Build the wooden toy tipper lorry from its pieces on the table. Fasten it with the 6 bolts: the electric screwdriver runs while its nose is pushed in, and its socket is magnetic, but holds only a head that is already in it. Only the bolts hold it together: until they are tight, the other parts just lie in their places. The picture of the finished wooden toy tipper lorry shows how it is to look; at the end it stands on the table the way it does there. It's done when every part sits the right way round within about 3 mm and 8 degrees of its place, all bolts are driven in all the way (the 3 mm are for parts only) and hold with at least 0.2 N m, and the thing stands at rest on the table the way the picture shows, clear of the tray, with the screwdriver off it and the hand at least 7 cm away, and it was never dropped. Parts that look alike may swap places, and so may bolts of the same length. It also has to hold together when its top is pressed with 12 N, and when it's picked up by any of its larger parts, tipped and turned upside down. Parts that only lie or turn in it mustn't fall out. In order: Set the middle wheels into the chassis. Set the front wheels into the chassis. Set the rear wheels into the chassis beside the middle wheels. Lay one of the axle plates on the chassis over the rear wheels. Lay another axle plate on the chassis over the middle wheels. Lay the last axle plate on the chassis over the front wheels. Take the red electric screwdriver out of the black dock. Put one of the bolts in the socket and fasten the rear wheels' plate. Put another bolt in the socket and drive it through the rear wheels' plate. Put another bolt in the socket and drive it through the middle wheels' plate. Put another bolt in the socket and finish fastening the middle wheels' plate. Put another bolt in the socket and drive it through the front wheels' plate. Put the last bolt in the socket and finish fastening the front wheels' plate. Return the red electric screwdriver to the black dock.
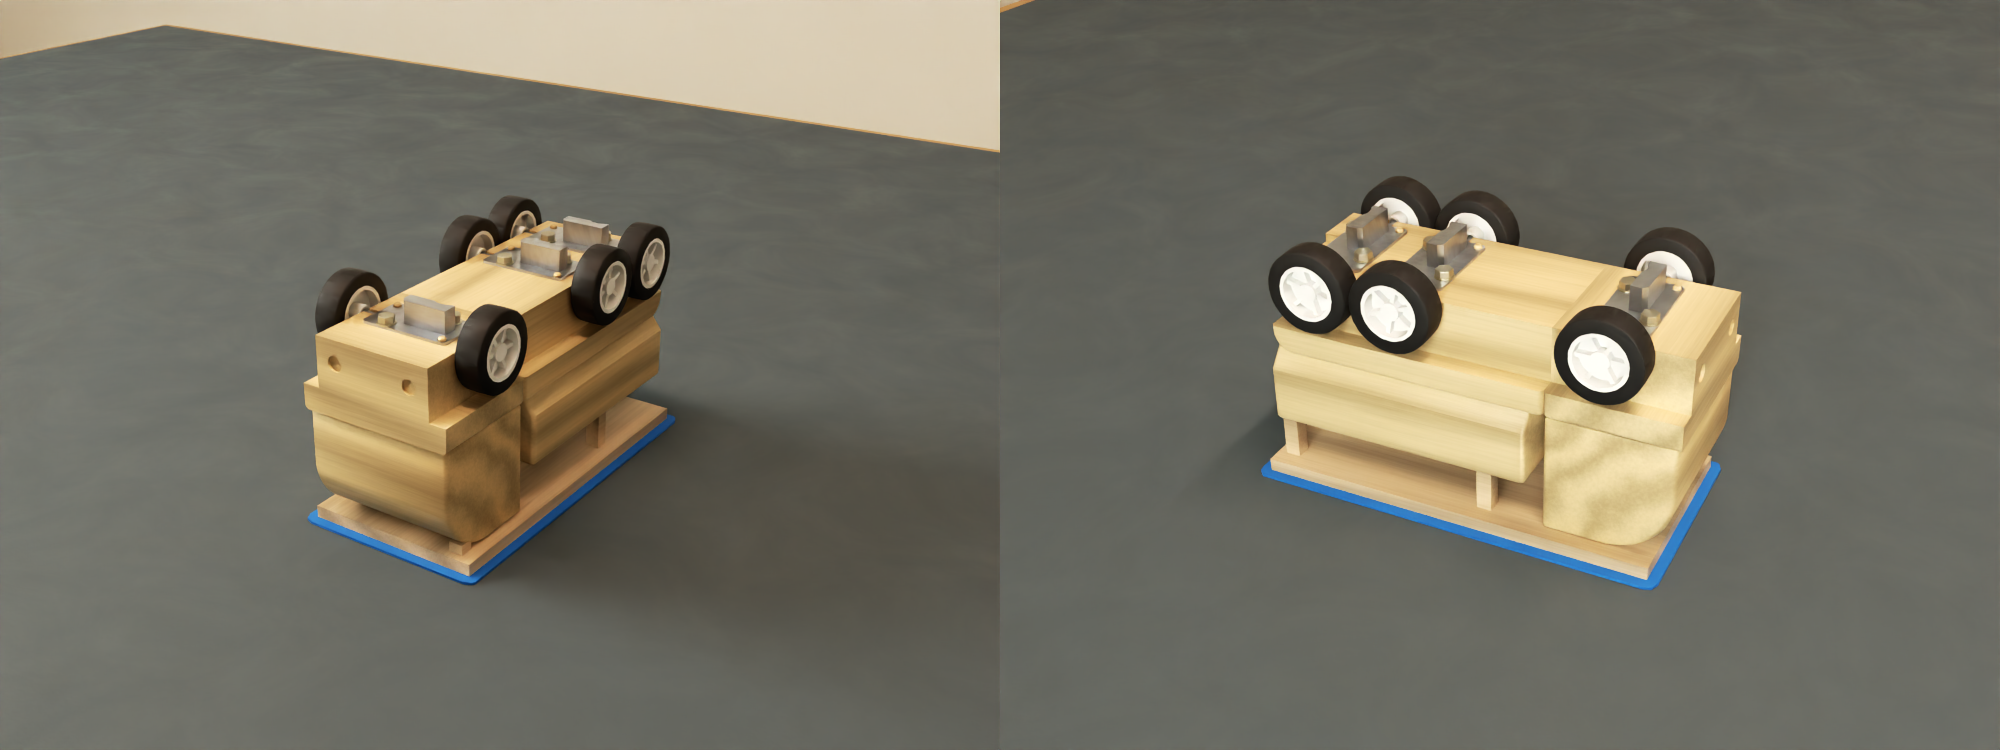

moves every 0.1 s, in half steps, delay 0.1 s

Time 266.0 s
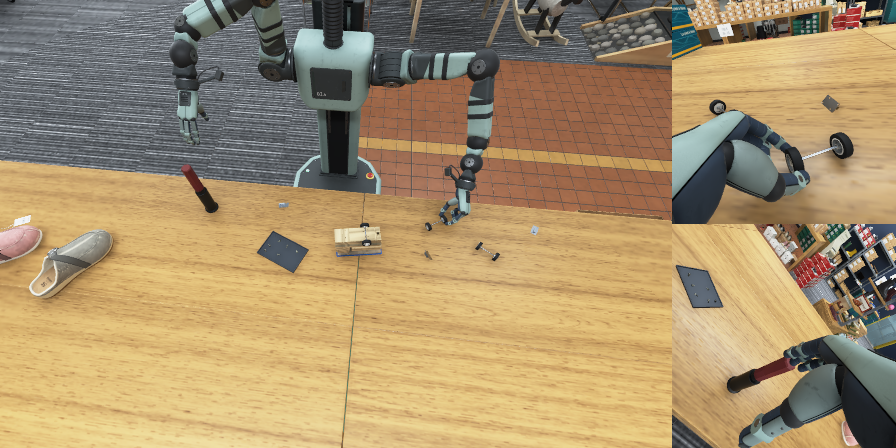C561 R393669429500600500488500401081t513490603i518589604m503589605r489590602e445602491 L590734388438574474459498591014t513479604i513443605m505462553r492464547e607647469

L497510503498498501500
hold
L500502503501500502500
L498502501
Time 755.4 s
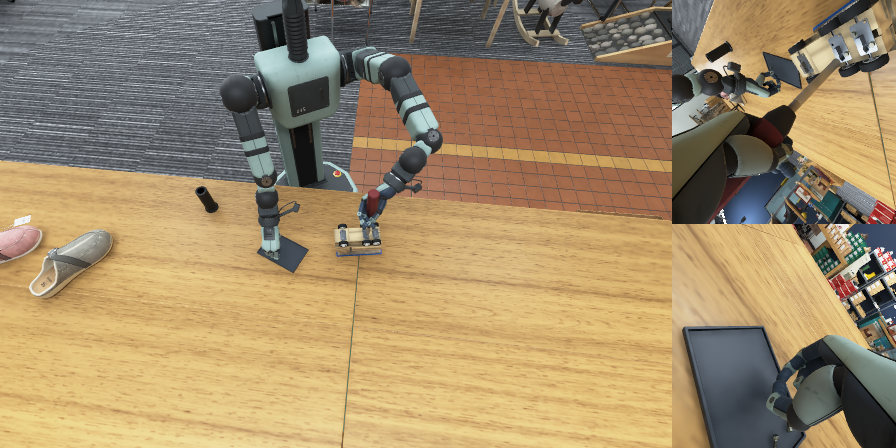C561 R447734357501600497503497400000t514534590i516545591m506536558r491535552e436626415 L521685354488541409589465472000t515447599i518435605m504467602r490451602e537638451

R512490540495450497500 L475496510510502512500
R513496544492444496500 L469500510514502514500
R513498544490442498500 L465502511515504516500
R514498543490442498500 L463504512515504519500
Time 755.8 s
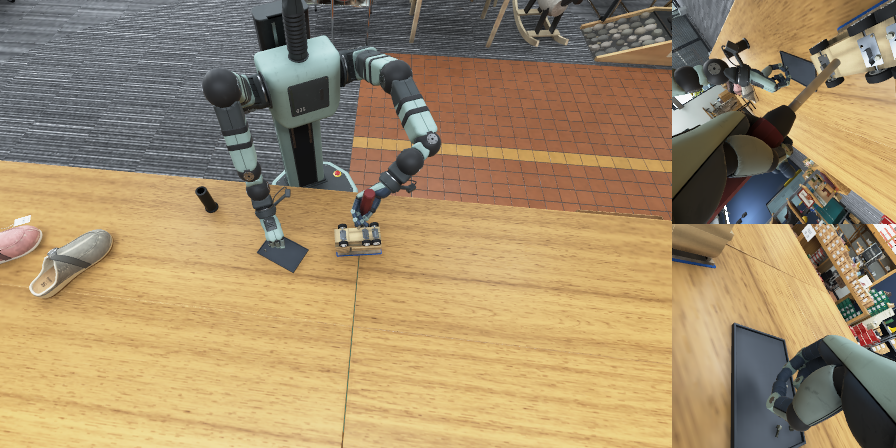C561 R450732365504600493538492408000t514534590i516545591m506536558r491535552e427622416 L515685355482547413592476468000t515447599i518435605m504467602r490451602e538640450

R515496544492442499500 L463502515516502520500
R514496545490442500500 L463504515518502519500
R513496544488442502500 L461506516518504519500
R514498543488444502500 L460508514516504520500m501508495
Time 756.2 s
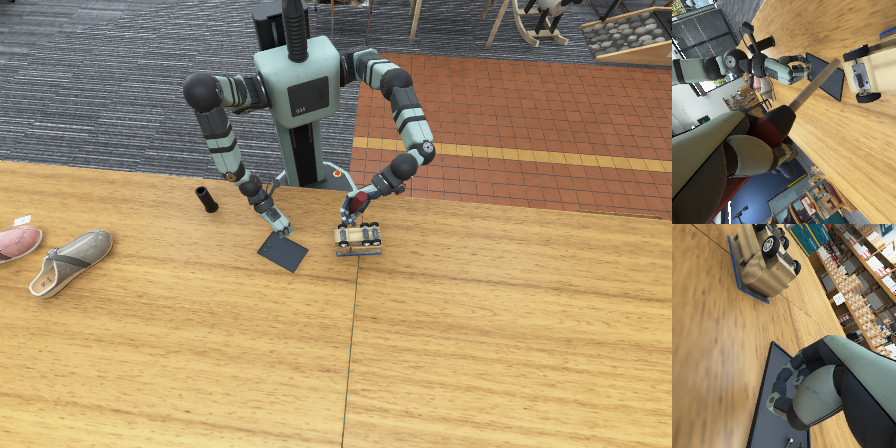C561 R453732375509599489573486433000t514534590i516545591m506536558r491535552e415624414 L506686357474554420593493465000t515447599i518435605m504467602r490451602e539645448

R515498544488444502500 L460510514516502520500
R515498544487442503500 L460510514517502517500
R515496544487442503500 L460510514517502517500
R515496544487444503500 L461510516517502517500m501507496
